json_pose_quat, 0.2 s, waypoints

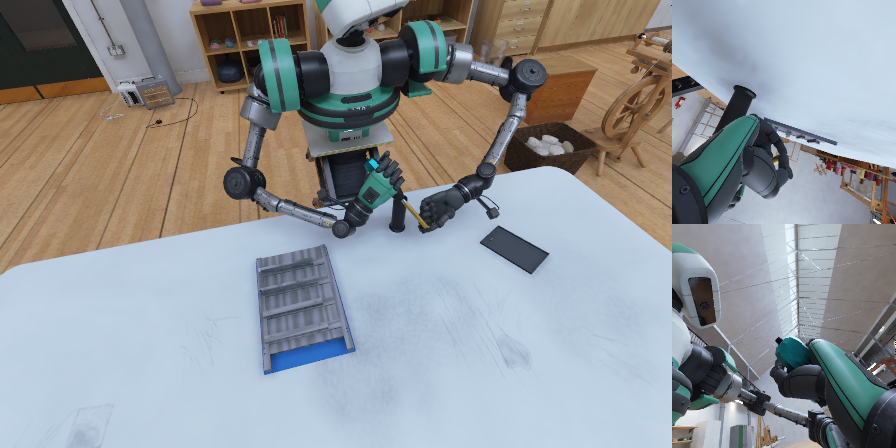R 312 43 226, -61 77 21, 49 16 86, 0, tips 36 64 103, 20 36 71, 6 35 71, -9 29 68, -20 28 67. L 459 90 93, 67 -74 8, 50 53 69, 0, tips 17 -40 106, 19 -52 108, 7 -45 63, -10 -43 56, -22 -42 51. Base. Camera 958 -240 694, -69 13 -71, 23 97 -5
{"right": {"position": [0.312, 0.043, 0.226], "rotation": [0.432, 0.052, -0.627, -0.647], "gripper": 0.000, "thumb": [0.036, 0.064, 0.103], "index": [0.020, 0.036, 0.071], "middle": [0.006, 0.035, 0.071], "ring": [-0.009, 0.029, 0.068], "little": [-0.020, 0.028, 0.067]}, "left": {"position": [0.459, 0.090, 0.093], "rotation": [0.735, 0.484, 0.475, -0.026], "gripper": 0.000, "thumb": [0.017, -0.040, 0.106], "index": [0.019, -0.052, 0.108], "middle": [0.007, -0.045, 0.063], "ring": [-0.010, -0.043, 0.056], "little": [-0.022, -0.042, 0.051]}, "base": [0.000, 0.000, 0.000]}

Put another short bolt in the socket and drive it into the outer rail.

{"right": {"position": [0.311, 0.043, 0.227], "rotation": [0.432, 0.050, -0.627, -0.646], "thumb": [0.035, 0.074, 0.096], "index": [0.022, 0.043, 0.053], "middle": [0.004, 0.044, 0.054], "ring": [-0.010, 0.042, 0.048], "little": [-0.022, 0.039, 0.047]}, "left": {"position": [0.459, 0.087, 0.095], "rotation": [0.735, 0.484, 0.474, -0.026], "thumb": [0.018, -0.045, 0.103], "index": [0.020, -0.047, 0.104], "ring": [-0.011, -0.043, 0.055], "little": [-0.021, -0.041, 0.051]}}
